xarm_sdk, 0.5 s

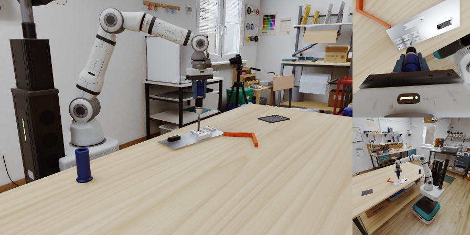R 375 -407 935, 1 0 -100, -89 46 -1, 33. Base. Camera -601 -1089 1147, 74 62 -25, 64 -77 0
arm.set_servo_cartesian([374.8, -406.6, 934.6, -179.6, -0.1, -117.2])
arm.set_gripper_position(252)
base.move(0.0, 0.0, 0.0)

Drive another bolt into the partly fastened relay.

arm.set_servo_cartesian([375.0, -407.0, 929.4, -179.9, 0.1, -117.2])
arm.set_gripper_position(0)
